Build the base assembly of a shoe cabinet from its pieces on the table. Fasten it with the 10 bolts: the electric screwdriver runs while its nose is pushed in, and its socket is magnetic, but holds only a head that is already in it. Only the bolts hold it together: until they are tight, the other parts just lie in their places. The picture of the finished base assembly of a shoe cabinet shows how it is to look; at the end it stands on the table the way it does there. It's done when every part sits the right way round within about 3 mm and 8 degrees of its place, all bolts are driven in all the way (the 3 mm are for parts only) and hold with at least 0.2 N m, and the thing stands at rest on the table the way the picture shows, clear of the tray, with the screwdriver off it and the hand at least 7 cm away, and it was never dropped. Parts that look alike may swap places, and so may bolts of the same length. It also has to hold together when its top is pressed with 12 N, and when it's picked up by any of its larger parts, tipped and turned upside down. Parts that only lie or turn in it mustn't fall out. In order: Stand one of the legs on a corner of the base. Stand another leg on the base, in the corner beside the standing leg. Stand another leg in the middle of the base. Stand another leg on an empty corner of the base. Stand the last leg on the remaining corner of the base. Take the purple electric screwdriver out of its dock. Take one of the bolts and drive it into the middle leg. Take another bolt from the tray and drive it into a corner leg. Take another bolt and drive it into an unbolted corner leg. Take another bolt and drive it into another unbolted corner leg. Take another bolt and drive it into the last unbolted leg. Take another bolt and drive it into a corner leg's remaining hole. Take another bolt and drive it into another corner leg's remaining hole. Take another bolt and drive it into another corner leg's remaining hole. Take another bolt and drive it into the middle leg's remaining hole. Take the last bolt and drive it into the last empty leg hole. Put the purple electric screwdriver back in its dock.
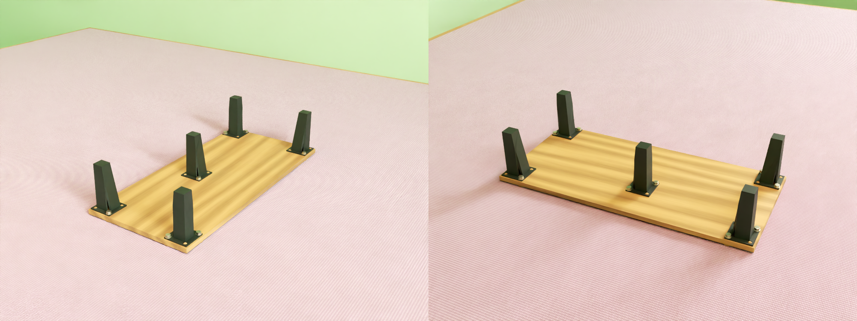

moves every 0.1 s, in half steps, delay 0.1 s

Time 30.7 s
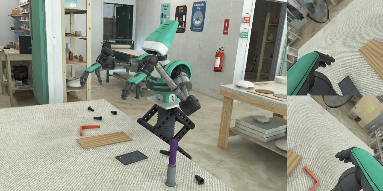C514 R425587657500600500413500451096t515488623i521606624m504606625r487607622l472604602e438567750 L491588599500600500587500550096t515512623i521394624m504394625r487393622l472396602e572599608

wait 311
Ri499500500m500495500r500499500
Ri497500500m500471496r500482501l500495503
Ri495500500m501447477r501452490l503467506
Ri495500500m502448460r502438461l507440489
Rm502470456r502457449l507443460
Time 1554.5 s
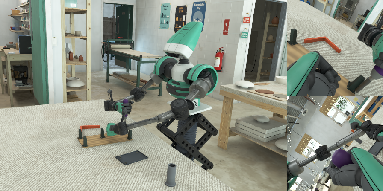C514 R494617654599488498497492400000t535563603i520535571m505536568r491533563l478532560e495624748 L467653637525550583596499472000t521456581i517453624m506457574r490460566l478461560e557604599

hold
hold
hold
hold
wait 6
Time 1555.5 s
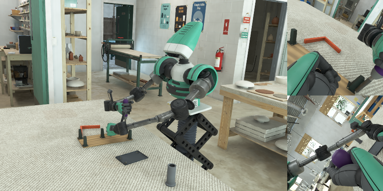C514 R494617654599488498497492400000t535563603i520535571m505536568r491533563l478532560e495624748 L467653637525550583596499472000t521456581i517453624m506457574r490460566l478461560e557604599

Rr498511492
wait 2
R500500500l500510488
R500502500e494494502
R500502500
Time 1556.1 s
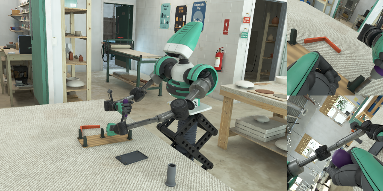C514 R494617654599488498497491400000t535563603i520535571m505536568r490533563l478531559e495624748 L467653637525550583596499472000t521456581i517453624m506457574r490460566l478461560e557604599

R500504502
R500504502
Rr499512492
R502500500
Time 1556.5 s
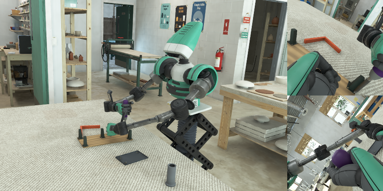C514 R494618654599488498497492400000t535563603i520535571m505536568r490532563l478531559e494623748 L467653637525550583596499472000t521456581i517453624m506457574r490460566l478461560e557604599

Rl500511489
R502498502
hold
hold
R498498498
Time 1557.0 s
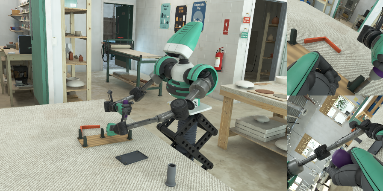C514 R494618654599488498497492400000t535563603i520535571m505536568r491533563l478532560e494623748 L467653637525550583596499472000t521456581i517453624m506457574r490460566l478461560e557604599

hold
R500498498
R504500500
R504500502i501510483
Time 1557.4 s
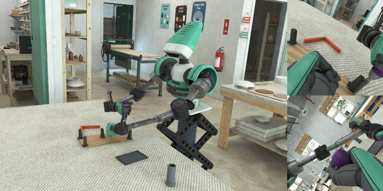C514 R494618654599488498497492400000t535563603i520535571m505536568r491533563l478532560e494623748 L467653637525550583596499472000t521456581i517453624m506457574r490460566l478461560e557604600

R502500504
R500498504
R500498504
R500498502r499512492
